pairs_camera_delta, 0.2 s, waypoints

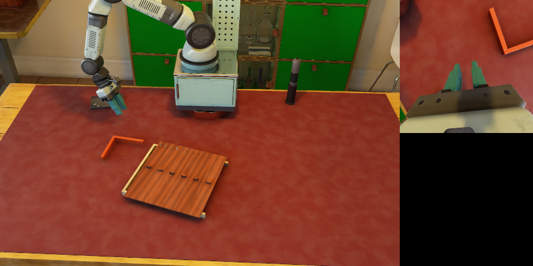R -334 -100 1768, 42 79 44, -40 59 -70, 26. Camera 1129, -1 -77 -64

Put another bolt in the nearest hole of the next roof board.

position x=-11 y=-15 z=+18 rotation rx=+2.3 ry=+10.8 rz=+13.6
